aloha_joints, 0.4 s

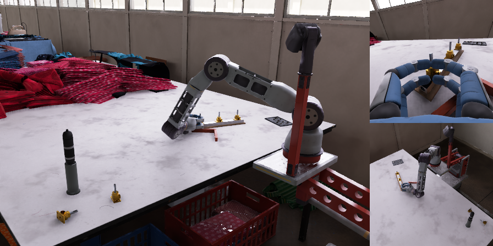R joints -32 62 91 -73 94 -114, 889 82 52, 26 -96 -7, -97 -26 -4, 0, tips 18 -8 130, 18 7 130, -18 9 131, -18 -10 131. Torso joints 297. Base. Camera -363 1299 635, 70 -63 -33, -66 -75 2
[-0.562, 1.075, 1.582, -1.266, 1.645, -1.995, 0.00, 0.018, -0.008, 0.130, 0.018, 0.007, 0.130, -0.018, 0.009, 0.131, -0.018, -0.010, 0.131, 0.297, 0.000, 0.000, 0.000]

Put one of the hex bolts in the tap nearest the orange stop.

[-0.562, 1.076, 1.582, -1.266, 1.644, -1.995, 0.05, 0.018, -0.012, 0.130, 0.018, 0.012, 0.131, -0.018, 0.011, 0.130, -0.018, -0.011, 0.130, 0.297, 0.000, 0.000, 0.000]
